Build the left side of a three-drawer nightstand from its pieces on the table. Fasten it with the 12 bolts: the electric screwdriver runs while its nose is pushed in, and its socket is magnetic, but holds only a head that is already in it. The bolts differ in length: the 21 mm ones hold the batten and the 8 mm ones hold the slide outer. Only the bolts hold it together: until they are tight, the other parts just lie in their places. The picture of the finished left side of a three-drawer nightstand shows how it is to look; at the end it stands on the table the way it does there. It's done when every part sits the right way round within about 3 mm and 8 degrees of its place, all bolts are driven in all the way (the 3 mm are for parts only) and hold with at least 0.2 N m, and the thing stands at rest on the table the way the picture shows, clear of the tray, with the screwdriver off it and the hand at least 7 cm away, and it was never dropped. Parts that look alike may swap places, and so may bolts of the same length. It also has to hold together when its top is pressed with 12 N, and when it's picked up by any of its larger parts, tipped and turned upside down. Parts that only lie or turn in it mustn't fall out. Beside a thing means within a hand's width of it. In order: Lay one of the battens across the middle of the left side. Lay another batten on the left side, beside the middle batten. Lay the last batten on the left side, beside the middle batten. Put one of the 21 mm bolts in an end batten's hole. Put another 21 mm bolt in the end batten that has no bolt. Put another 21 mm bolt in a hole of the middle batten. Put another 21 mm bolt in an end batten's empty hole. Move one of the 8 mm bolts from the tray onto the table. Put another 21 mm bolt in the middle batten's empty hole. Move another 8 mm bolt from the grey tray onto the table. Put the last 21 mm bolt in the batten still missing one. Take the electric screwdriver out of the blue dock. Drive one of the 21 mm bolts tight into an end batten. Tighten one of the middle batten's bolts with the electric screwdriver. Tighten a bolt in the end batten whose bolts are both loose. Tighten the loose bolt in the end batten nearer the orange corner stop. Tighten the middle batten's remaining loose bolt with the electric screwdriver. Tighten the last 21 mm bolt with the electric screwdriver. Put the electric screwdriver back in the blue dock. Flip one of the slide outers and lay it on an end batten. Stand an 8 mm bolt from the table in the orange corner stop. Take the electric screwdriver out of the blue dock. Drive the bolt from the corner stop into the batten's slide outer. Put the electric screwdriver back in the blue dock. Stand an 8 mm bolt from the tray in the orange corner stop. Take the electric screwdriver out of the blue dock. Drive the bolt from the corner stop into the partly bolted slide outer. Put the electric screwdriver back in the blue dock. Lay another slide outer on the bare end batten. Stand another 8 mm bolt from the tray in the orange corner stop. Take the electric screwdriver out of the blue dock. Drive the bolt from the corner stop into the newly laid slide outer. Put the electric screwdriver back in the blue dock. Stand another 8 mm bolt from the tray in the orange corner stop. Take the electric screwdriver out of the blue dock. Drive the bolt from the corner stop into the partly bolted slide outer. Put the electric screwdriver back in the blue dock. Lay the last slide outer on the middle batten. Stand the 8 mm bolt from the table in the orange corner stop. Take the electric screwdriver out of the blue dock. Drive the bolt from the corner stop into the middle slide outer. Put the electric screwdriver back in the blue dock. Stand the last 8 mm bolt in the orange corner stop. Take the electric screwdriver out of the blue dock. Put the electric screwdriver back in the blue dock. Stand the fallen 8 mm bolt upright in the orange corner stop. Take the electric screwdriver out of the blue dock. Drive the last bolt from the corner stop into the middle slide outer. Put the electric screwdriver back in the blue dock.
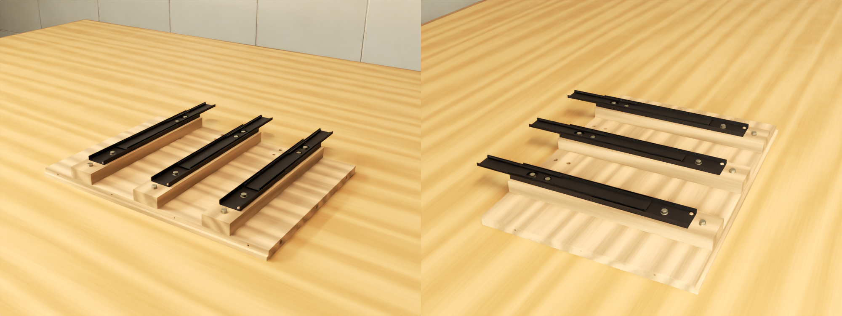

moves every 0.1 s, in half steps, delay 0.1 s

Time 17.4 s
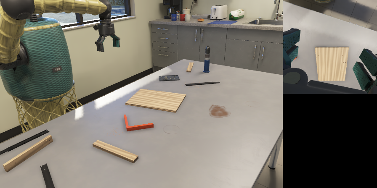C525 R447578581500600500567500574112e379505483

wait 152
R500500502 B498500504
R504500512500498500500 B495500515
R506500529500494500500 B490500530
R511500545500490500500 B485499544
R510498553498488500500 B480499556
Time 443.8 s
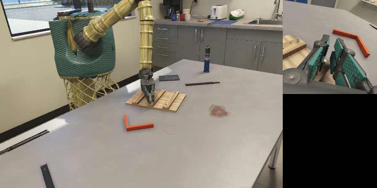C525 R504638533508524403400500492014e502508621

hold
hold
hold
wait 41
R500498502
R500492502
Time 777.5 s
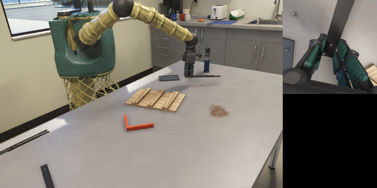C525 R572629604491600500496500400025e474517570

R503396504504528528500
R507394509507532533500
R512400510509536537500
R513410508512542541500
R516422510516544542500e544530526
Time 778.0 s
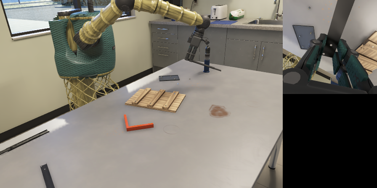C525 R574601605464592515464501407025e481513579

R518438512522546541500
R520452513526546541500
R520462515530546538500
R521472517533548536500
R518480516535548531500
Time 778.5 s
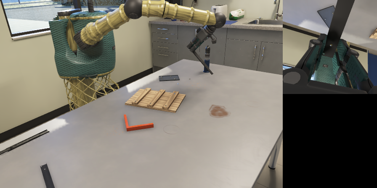C525 R579588609449567554427501431025e490526580

R520490511539548529500
R520500511542548524500
R520514511544548522500
R520524509545548518500
R519536507542546514500
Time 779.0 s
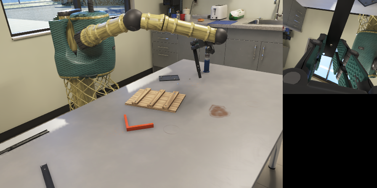C525 R584589613470528591405501469025e485541568

R515544506538540511500
R508546501529532506500
R503540493519524503500
R501530480510514503500
R501520464506506501500
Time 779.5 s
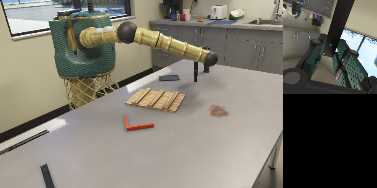C525 R587599611494504600400500494025e478553557

R502520447500502500500
R504526431
R505532422492500499500
R505538422484500500500
R506544426474500500500
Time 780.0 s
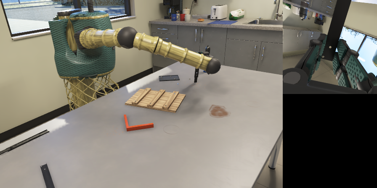C525 R587604592495506600400500495024e479560557

R506550430464500499500
R503552435453500499500
R499552439445500500500
R498550446441498498500
R501552451439498499500
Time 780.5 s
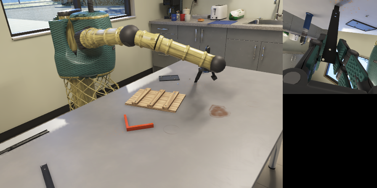C525 R588616574496546589400500495025e482554560

R501554453439500499500
R499554454439500497500
R500554458439500497500
R503558463439500497500
R504558473441500498500
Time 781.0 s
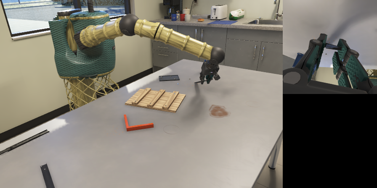C525 R588632562498585552400500495025e482540565

R503556481443500498500e523442547
R502552486449500499500
R499544492455500498500
R499538496463500497500
R498530498469500498500
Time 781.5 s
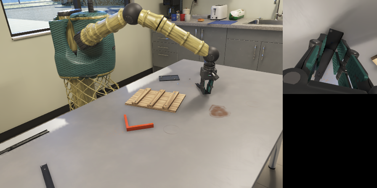C525 R589646558499599513400500496025e488528577

R498522500478498499500
R500516500484498500504
R500510500488500500492
R502504502
R502498502496500501514
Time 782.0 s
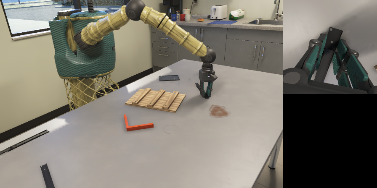C525 R589649558500600501400500495025e491526582

R500500502498500500509
hold
hold
hold
hold
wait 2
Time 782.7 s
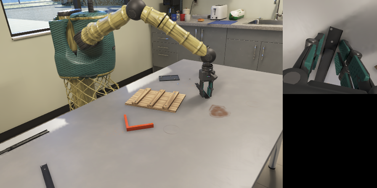C525 R589649558500600500400500495034e492525583

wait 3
R501500504
R501500508
R499498510
R499498510
R499498510
R500500512
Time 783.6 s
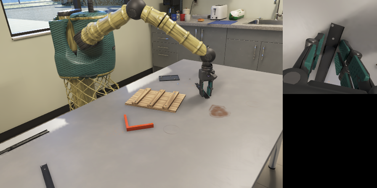C525 R589649561500600500400500495034e492524584

R499502508
R501504504
R500506502
R500500502
hold
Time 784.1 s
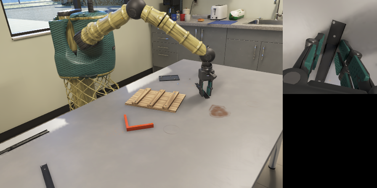C525 R589649562500600500400500495034e492524584

hold
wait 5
R500498502
R499496504500500500466
hold
hold
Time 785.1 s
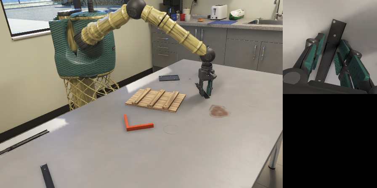C525 R589649562500600500400500495025e492524585

hold
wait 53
R500494500
R498488498
R493480497500502500500
R488472498500504500500
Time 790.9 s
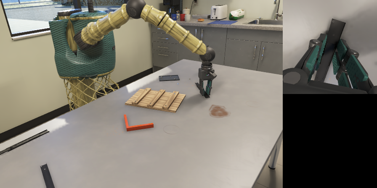C525 R589648562500600500400500495024e491523585

R477462493500508500500
R468458486500510502500
R455454480502512502500
R440454474502514500500
R425460470500516500500
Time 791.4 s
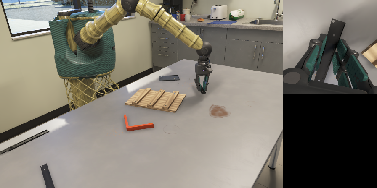C525 R579637558500600500400500504024e481511582

R417468468500520502500
R412478466500520502500
R408488463500520502500
R407498461500520502500
R409504461500520502500
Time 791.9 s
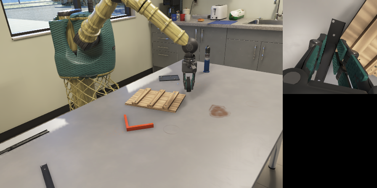C525 R556631548500600500403500523024e464498577

R416512464500520502500
R422516467500518502500
R437516473500516500500
R452514479500512500500
R465514485500510502500
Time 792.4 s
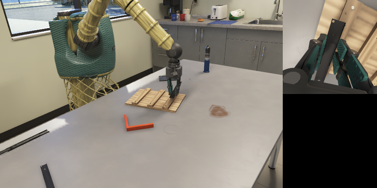C525 R535635539500600500408500539024e454495572

R478510491500508502500
R487506496
hold
hold
hold
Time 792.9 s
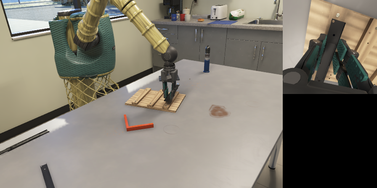C525 R531637537499600500410499543024e453495571

hold
R500498500
R500498500500500498500
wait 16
R500500502
R500502502
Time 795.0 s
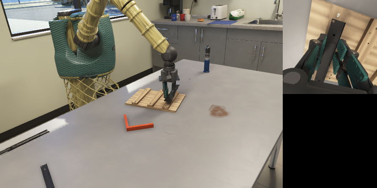C525 R531637536500600500410500543024e453495571

R500506502
R500508502
R500508502
R501508504
R500508502
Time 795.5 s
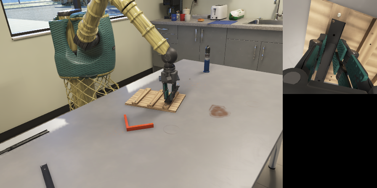C525 R531640537500600500410500543024e454496571

R500506502
R498506502
R498506502
R500506500
R500504498
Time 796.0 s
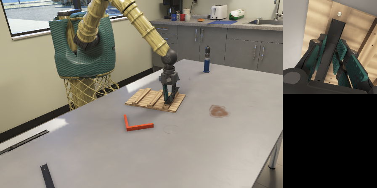C525 R531642537500600500410500543024e455497570

R500504500
R500504500
R502504502
R500504500
R500506500
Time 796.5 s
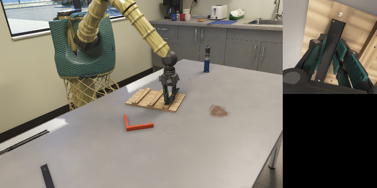C525 R531643537500600500410500543024e456498570

R500498500
hold
hold
hold
hold
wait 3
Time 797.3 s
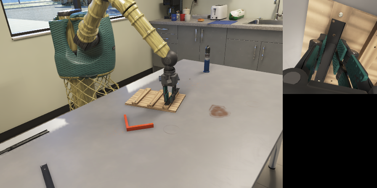C525 R531643537500600500410499543024e456498570

R500500500498500500500
R498500500498498500500
R498502500
R500502502498500502500
R500502502498502502500
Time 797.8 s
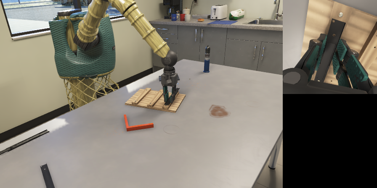C525 R531643537500600500410500543024e456498570

hold
R498502502498502500500
R498502500
R498504500498500500500
R498504502498498500500
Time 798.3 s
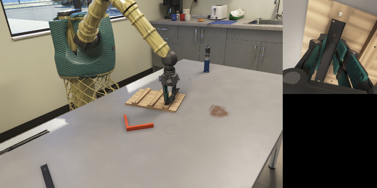C525 R531643537499600500410500543024e456498570

hold
R501504504
R501504504500500500500
R500504502
hold
hold
R500506502
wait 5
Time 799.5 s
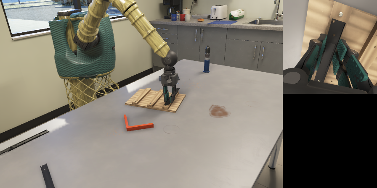C525 R531643537500600499410500543024e456498571

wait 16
R498506502500500500516
R498502502
R500500500
R500498500
hold
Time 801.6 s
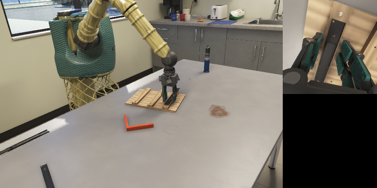C525 R531644537499600500410500543041e456498571

hold
hold
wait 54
R500492502
R503486504500498500500
R506478511500494500500
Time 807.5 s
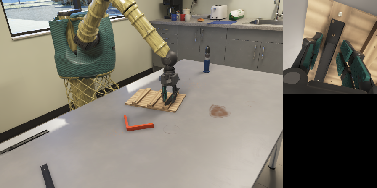C525 R531643537499600500410500543041e456497571

R511474521500488500494
R519472534500482500500
R527472547500478500494
R537472563500472500500
R543474575498466500500
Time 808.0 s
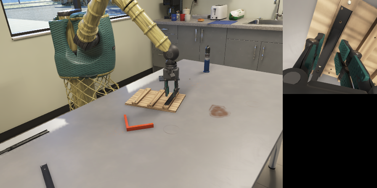C525 R536636546500600499404500528033e456493575

R550480584498464500497
R553486587500464500495
R553494589500466500500
R551498590500466500500
R551500590500466500500
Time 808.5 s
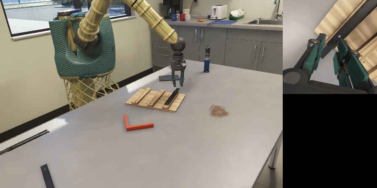C525 R550632569500600498400500495028e465492584

R553500589500466500500
R553504589500466500500
R556508591500466498500
R554510591500466498500
R553508589500464498500
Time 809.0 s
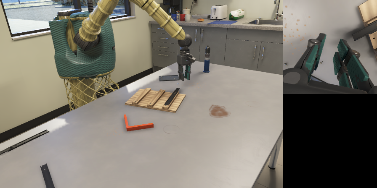C525 R565633594500600497407499462028e477495593

R551516588500464500500
R551524588500464500500
R548530582500466498500
R542530569502470498500
R532528552502474498500
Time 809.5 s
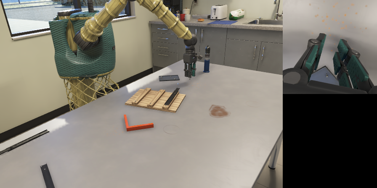C525 R578638615501600497423498436028e488502601

R525524535500480498500
R520518525500486498500
R513512518500490498500
R505508507
hold
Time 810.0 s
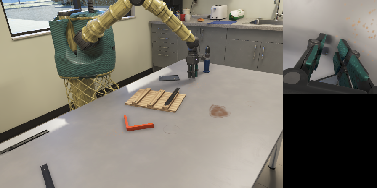C525 R584645625502600497436499423028e495508605

hold
hold
hold
hold
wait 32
R498500502500500500491
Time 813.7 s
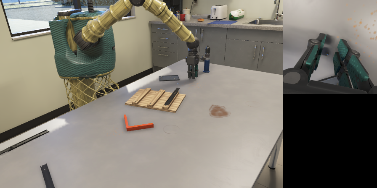C525 R584645625503600497436499423028e495508604

R498500500500502500500
R498502498500506500489
R499506496500512500500
R499508496500514502500
R498508498500510502500
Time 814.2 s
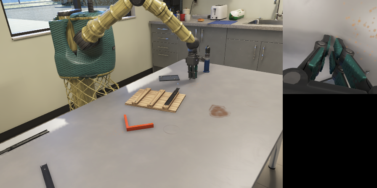C525 R584646625502600497430499428011e495509605

R498508498500506500500
R500508500
R500508502
R500508502
R500506500
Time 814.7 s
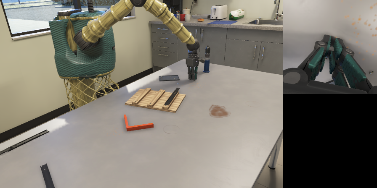C525 R584648624502600497428499430011e496510606

R500504498
hold
R500504500
hold
R500504500
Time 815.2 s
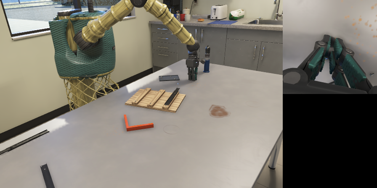C525 R584649624502600497428499430011e497510606

R500500500
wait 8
R500500500500502500489
hold
hold
hold
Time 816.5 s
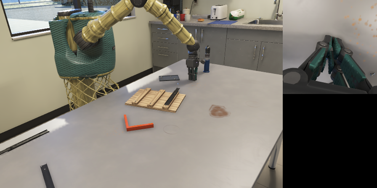C525 R584649624502600497428499431006e497510606

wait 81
R498498502
R498492502
R495482495497500496500
R488474486495500495500
R478468475493502495500
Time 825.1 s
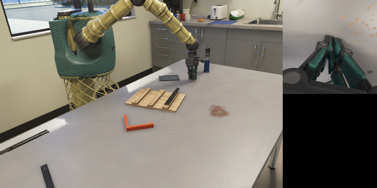C525 R583646623504600495428500431006e494506606

R472464462491504493500
R462462449488504490500
R453462438486506488500
R443466429482506486500
R436476422482506486500
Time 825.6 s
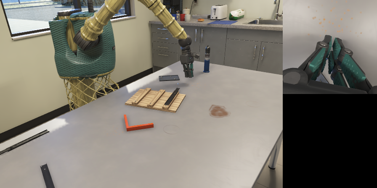C525 R571637607514598484425500434006e483491610

R431482417482506486500
R433484415482506488500
R437486416482506488500
R442488418482506488500
R440490418482506488500
